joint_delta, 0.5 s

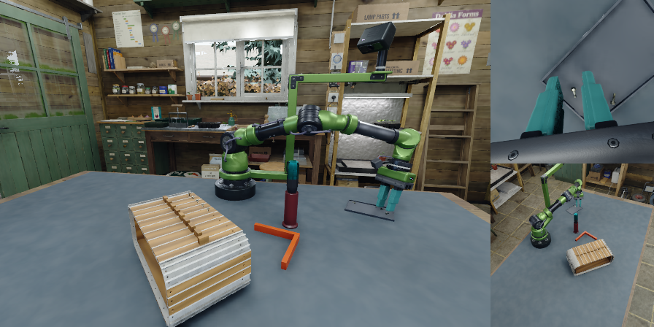R joints -61 69 51 53 -86 105 -55, 108 533 38, 11 -18 -98, -83 -56 1, 24. Camera 864 198 366, -95 -17 -26, -18 98 0

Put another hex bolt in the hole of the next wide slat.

R505502508507503480509500
